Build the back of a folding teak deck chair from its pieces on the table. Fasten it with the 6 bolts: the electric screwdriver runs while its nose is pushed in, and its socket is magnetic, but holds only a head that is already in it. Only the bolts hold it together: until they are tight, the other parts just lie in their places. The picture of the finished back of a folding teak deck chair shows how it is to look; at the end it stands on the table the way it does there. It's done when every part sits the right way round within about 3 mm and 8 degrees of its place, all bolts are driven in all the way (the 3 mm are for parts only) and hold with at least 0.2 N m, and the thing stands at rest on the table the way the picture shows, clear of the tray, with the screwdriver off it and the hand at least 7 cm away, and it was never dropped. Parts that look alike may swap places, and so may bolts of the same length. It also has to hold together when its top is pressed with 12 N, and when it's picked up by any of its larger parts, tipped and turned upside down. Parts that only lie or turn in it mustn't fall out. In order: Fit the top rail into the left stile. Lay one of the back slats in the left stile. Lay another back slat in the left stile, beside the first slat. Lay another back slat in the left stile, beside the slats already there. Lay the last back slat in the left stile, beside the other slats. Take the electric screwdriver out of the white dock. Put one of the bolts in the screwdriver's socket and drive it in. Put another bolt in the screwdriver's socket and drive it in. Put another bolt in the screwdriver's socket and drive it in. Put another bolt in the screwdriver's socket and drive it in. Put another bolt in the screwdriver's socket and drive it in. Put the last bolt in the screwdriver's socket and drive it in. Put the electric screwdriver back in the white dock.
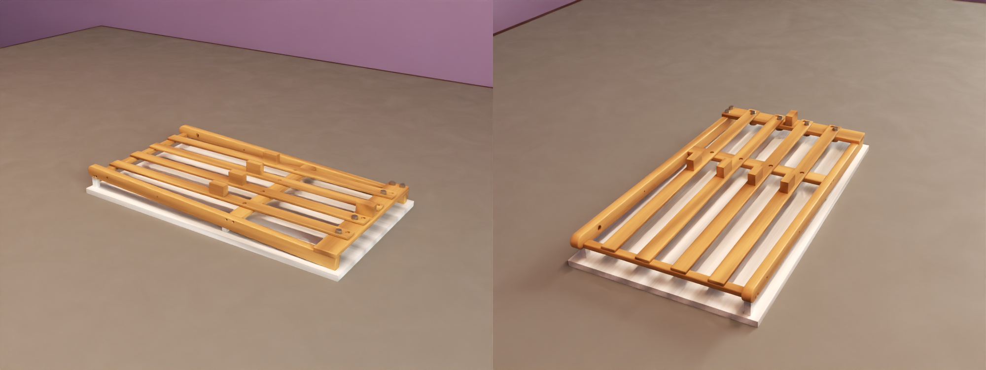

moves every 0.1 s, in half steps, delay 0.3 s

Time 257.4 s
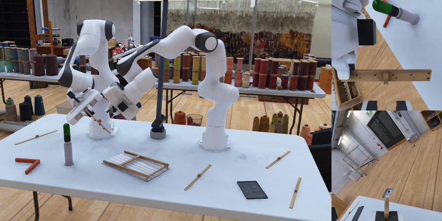C517 R415621630548507412431565468004e402536758 L434626640427564476554576536022e548543705

L470524490501500502500
L471524492
L478520494
L485512495
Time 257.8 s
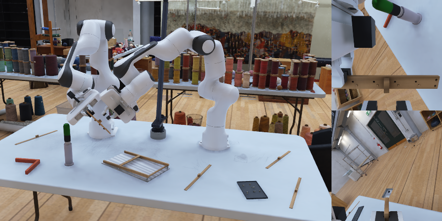C517 R415621630548507412431565468004e402536758 L430629638426563476554576536022e544546702

L490508495
L492504497
L495504498
L497504499
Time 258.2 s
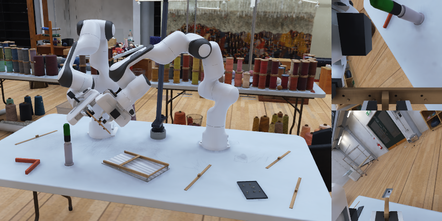C517 R415621630548507412431565468004e402536758 L425633637426563476554576536022e540549698

hold
hold
L500498500501500502478
hold
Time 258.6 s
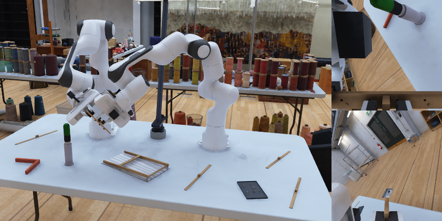C517 R415621630548507412431565468004e402536758 L424634636426563476554576536022e539550697

hold
hold
hold
hold
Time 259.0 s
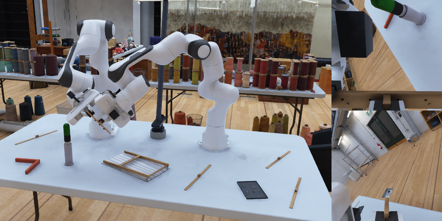C517 R415621630548507412431565468004e402536758 L424634636426563476553577536007e539550697

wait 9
R500500500499500498520
hold
L500500500500500500500
hold
R499500503
R497500508 L500500500
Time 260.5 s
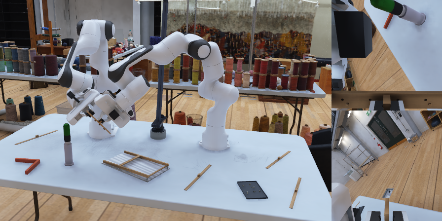C517 R415621630548506412432566468021e402536758 L425634636426563477553576536007e539550697

R490498519
R483498534
R479498545
R482496541
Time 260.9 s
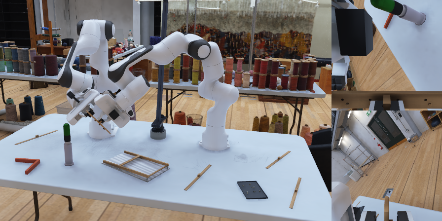C517 R414621631548506412432566468024e401536758 L424634636426563476553577536007e539550697

R486496529
hold
hold
hold
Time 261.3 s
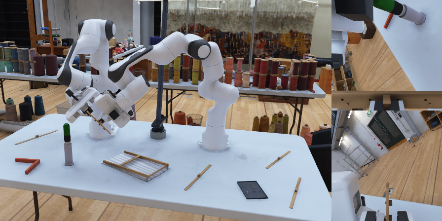C517 R411621639548506412432566467024e402536766 L425634636426563476553577536007e539550697

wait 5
R498500501
hold
hold
hold
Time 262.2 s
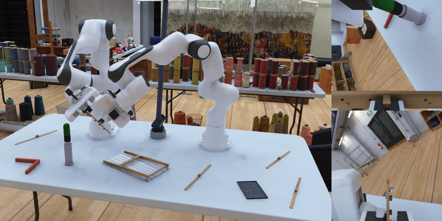C517 R410621640548506412432566467024e402536768 L425634636426563476553577536007e539550697

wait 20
R499500503 L501502502
R489498515 L504510509497504497500
R473490525500500500503 L505520519493508492500
R447474519 L506524526487514488500
R425460501500500504500 L508526525481520484500
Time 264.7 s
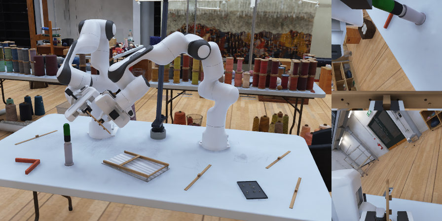C517 R409621640548506412432566468024e402536768 L425634636426563476553577536007e539550697

R413452487501500508495 L508524520477522481500
R410448479501498514500 L506522521477524479500
R410446473502498521500 L504518520478524481500
R412444468500498528500 L505518517477524481500
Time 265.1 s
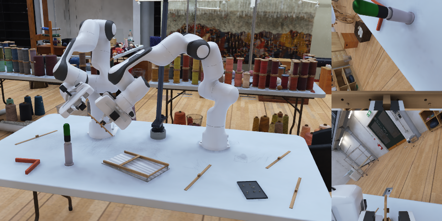C517 R400616644548506412431565467027e401536774 L426638641429566478562575523007e538550698

R416446466500496532500 L504516516480524482500
R416446466501496536500 L504518516480524482500
R415446469502494538500 L504518516480526482500
R417444470500492539500 L505518517482528481500
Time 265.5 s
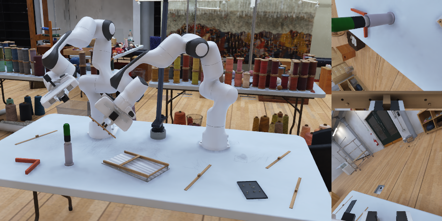C517 R381605638548514413423555466022e401536773 L427643645435573479575566499007e537550702

R416448471502492538500 L505516517482528481500
R418452472502490538500 L504516516482526481500
R414454482502490538500 L505520517484528481500
R412458496501488536500 L507520517485528482500
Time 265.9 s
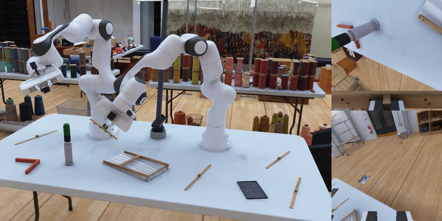C517 R363594632547527416413533462022e399536767 L428647648442579480581554475007e536549706

R409464514501488536500 L507520517485528482500
R410474529503486535500 L505518519486530482500
R411480548502484533500 L505520517488530481500
R416488561502482533500 L504518516489530483500
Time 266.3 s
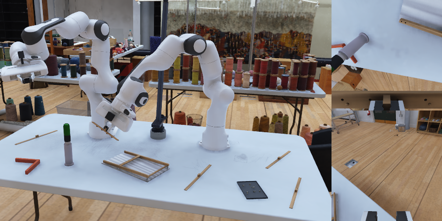C517 R345584628544541420411509455022e395536760 L429651652449584481580538453007e535549709

R420494570502482533500 L505518517489530483500
R429500571504482533500 L507518517489530483500
R433502571504482533500 L505520517489532483500
R433500571506480532500 L505518517489532483500
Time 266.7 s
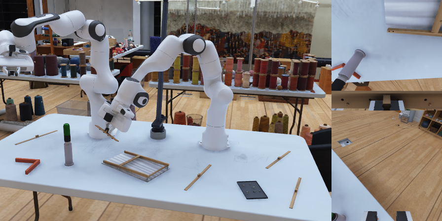C517 R327579637541554426418487445022e392536758 L430655655456589483571522433007e534550710

R431500572506478532500 L506518515491532482500
R428502575505478530500 L505518517492532484500
R430502574507476529500 L505520517493532483500
R431504576507476529500 L505518519493532483500
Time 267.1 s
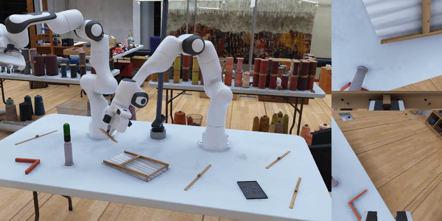C517 R312579652537565433431470433022e390536759 L432659659464592485555508417007e533550711

R436510579509474529500 L506518515493532483500
R442522583508474527500 L507518517495534483500
R462534584508474525500 L507520517496534484500
R476546587508474525500 L505520517496534484500
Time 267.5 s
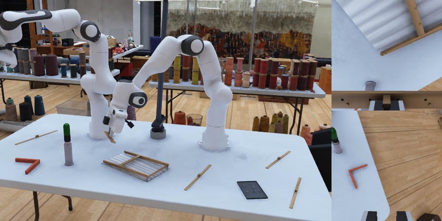C517 R297580668531575442452460422022e387537757 L433663662473595487534497406007e532551711

R493558580510472526500 L504520516496532484500
R503570574512472525500 L504520516498534484500
R515576567511472523500 L505522517499534486500
R524578561511470522500 L507522517500534485500
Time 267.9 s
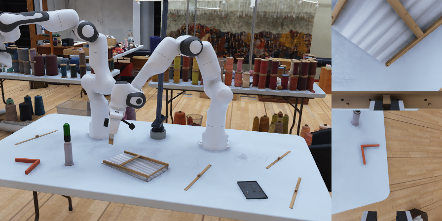C517 R288586686526584452477457413022e385537759 L434667666481598489509491401007e530552710

R527576558511470522500 L506520515500534485500e488508503
R527574558512470521500 L506518515500534485500
R527576563512470521500 L506520515500534485500
R525578563514468518500 L505520513501534487500
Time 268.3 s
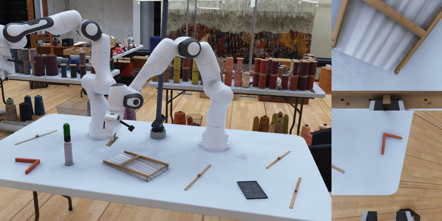C517 R290601700520591463503462408022e390536766 L435671669490599491483490402007e528554709

R524580566514468518500 L506524515503534486500
R524578561515468518500 L506528515503532486500
R526576561515468516500 L504540516504526488500
R528574562514468514500 L503548514503518492500
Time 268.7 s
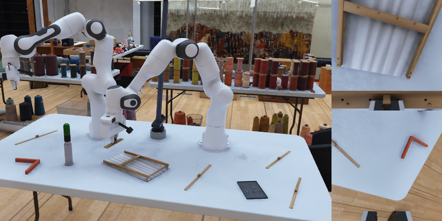C517 R295617713513596475529472409022e396536773 L436676672499600493458494410007e526556709

R528576562514468514500 L504550509
R528580562516468513500 L498536505500502500500
R527586563514472509500 L498518501
R527586564512478508500
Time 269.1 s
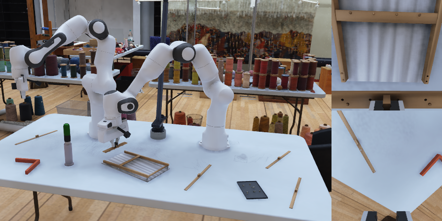C517 R301634726507599487553485417022e399537777 L438684675507600495440500420007e522560707

R526580561509484505500
R526570554506490504500
R519554542
R514536529503498501500
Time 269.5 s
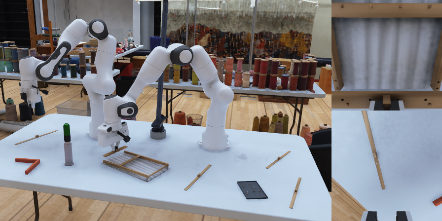C517 R306651739501600498570498429022e400537777 L437688676507600495440500420007e520562707

R508518514
hold
R500500500
hold
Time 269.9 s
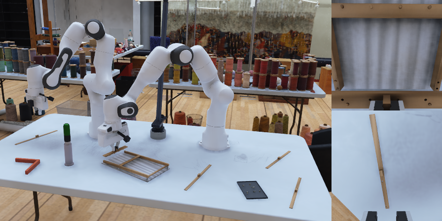C517 R310663748499600500574501433022e397537775 L437688676507600495440500420007e520562707

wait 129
R500502500 L500502500
R496512500 L499510498
R493526498 L501518497500502500500
R489550498500498500500 L501522497
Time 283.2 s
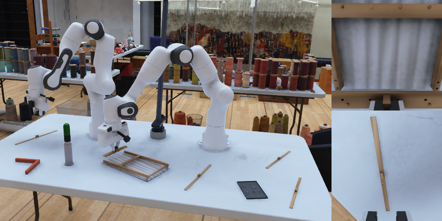C517 R311663749499600501574502433022e396537775 L437688676507600495440500420007e520562707

R484568498500494500500 L501520497
R484578498500488500500 L500514500
R482574498501482502500 L500508500
R487558499501486502500 L499504503
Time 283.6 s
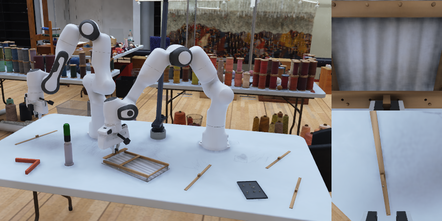C517 R309671749499600501575501434022e390537770 L437692675507600495439500421007e518564706

R491540499501492502500 L500504500
R496518500
R499508498
R499500498500500500500
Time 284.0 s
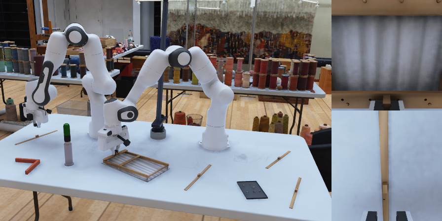C517 R306684748499600500581501441022e374541750 L437693676507600495439500421007e517565706

L502500499
hold
L503500501
L501500504
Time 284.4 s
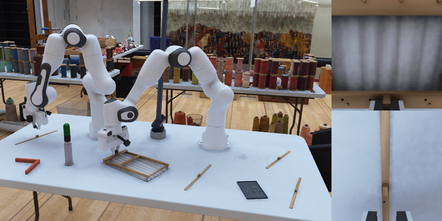C517 R305686748499600501582501442022e371543747 L437694675507600495439500421007e517565706

L500502504
L496502501
hold
hold
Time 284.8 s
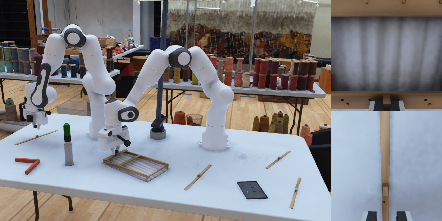C517 R305686748499600501582501442022e371543747 L438694676507600495439500421007e517565706

L499502498
L500502496
hold
L504502499
L503502501
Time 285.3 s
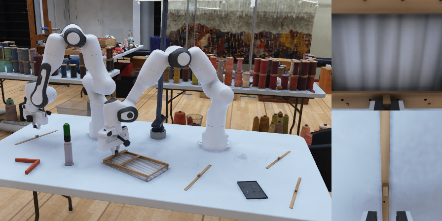C517 R305686748499600501582501442022e371543747 L437694676507600496439501421007e517565706

L501502502
hold
L499504503
hold
L500504500
L503504497
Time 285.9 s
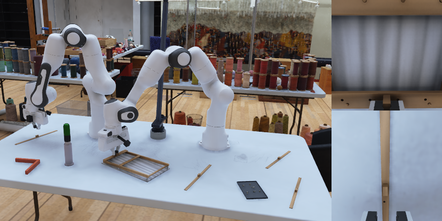C517 R305686748499600501582501442022e371543747 L438694675507600495439500421007e517565706

hold
hold
hold
hold
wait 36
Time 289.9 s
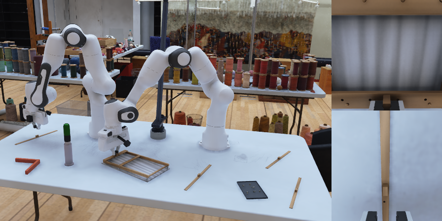C517 R305686748499600501582501442022e371543747 L438694675507600495439500421007e517565706

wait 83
R500502500
R500506500
R498514501
R497524499
R497534499
R499540498
R500540500
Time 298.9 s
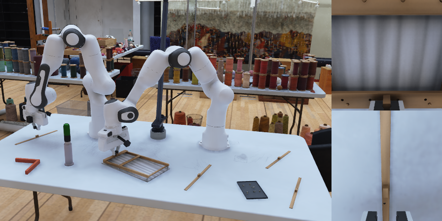C517 R305688748499600501582501442022e370544746 L438694675507600495439500421007e517565706

R501534502
R498524501
R498516501
R500510500
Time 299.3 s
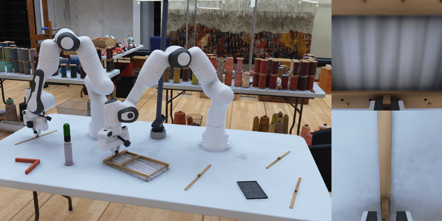C517 R305696748499600501582501442022e362549742 L438694675507600495439500421007e517565706

R500506500
hold
R499502503
hold
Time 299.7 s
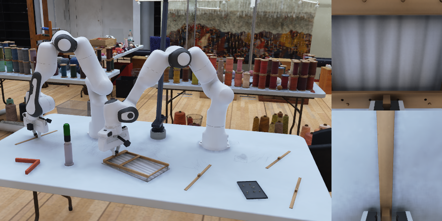C517 R305699748499600501582501442022e358551741 L438694675507600495439500421007e517565706

hold
R500500500500500500478
hold
hold
hold
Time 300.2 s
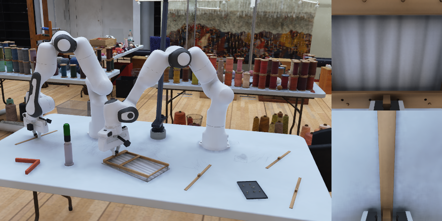C517 R305700748499600501582501442022e358552741 L438694675507600495439500421007e517565706

hold
hold
hold
hold
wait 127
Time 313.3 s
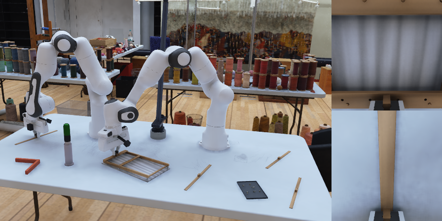C517 R305700748499600501582501442007e358552741 L438694675507600495439500421007e517565705

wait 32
L502502499500500500514
R500494500
R500488500
R498472501
R499456498
R503432486501500502500
R512418470
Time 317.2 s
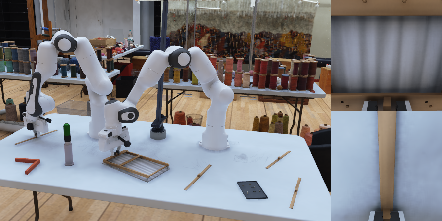C517 R305698748499600501582501442007e359551742 L438695675507600495439500421021e517565705

R516410453 L500496500
R522414442 L500490500
R524418435 L500476500
R521420432 L504462499500500500504
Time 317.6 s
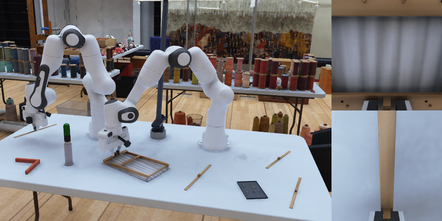C517 R305685745498600501582502442007e372543746 L438695675507600495439500421021e517565705

R521418427e558492565 L525454488500502500500
R525418426 L551454476502506499500
R528420423 L574466465502516499500
R529422420 L584478461504526499500
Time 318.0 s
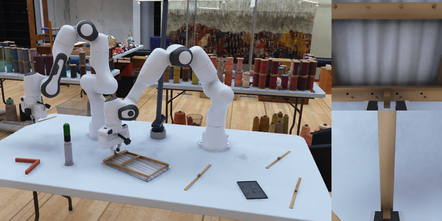C517 R310668732498600501581503442007e387537767 L438690675507600495439500421021e519563706

R529424420 L588490461504532499500e548466492
R530428422 L585494460504536500500
R541436424 L586496462504538500503
R554442425 L588496461504536499500
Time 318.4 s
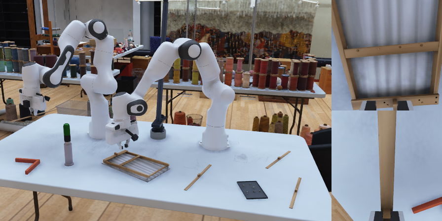C517 R316652716498600501581503442007e397537776 L452683669506600495431501428025e530554705

R567454429 L587498464504536499495
R577466433 L589500463504536499500
R584480439499494498500 L587500464504536499500
R588488444499486498500 L585500465504536500500
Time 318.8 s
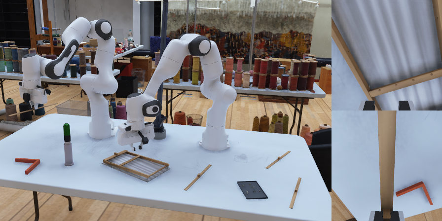C517 R324638701498600501581502442007e401537779 L470681661505600496414502449028e539548702

R581496453499474498500 L586498462504536500500
R568498465499466498500 L590498461502536499500
R556502472499462498500 L585496460502536499500
R547502477499460498500 L586498462502536499500
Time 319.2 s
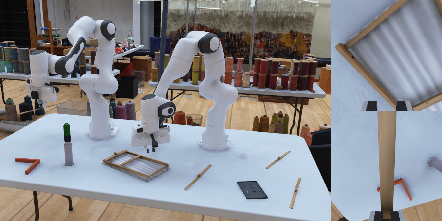C517 R342633688498600501584502445007e403538781 L488681653504600497403503475022e548545701

R541502480502460499500 L585498465503536501500
R537500479500462500500 L588498466503536501500
R537502479500462500500 L587500464503536501500
R538502481499462498500 L585498460502536499500
